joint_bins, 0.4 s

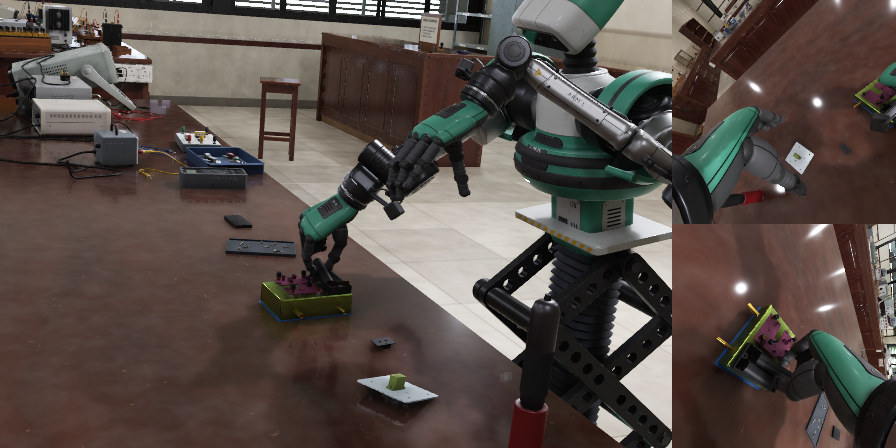R joints 64 0 -58 74 11 -101 40, 570 14 69, -14 -36 -92, 99 2 -16, 5, tips 16 33 124, 16 61 125, 7 45 63, -10 43 56, -22 42 51. L joints 70 67 -36 115 66 -89 37, 519 295 277, 0 0 -100, -100 0 0, 96, tips 15 12 123, 21 -106 124, 4 -106 125, -13 -107 122, -28 -104 102. Torso joints 206. Base. Camera 1100 1374 540, -36 -89 -26, -93 36 8

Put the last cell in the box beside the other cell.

128 128 128 128 128 128 128 21 128 125 128 128 131 128 128 128 128 128 128 128 128 128 128 128 128 128 128 128 128 128 255 128 128 128 128 128 128 128 128 128 128 128 128 128 128 128 128 128 128 128
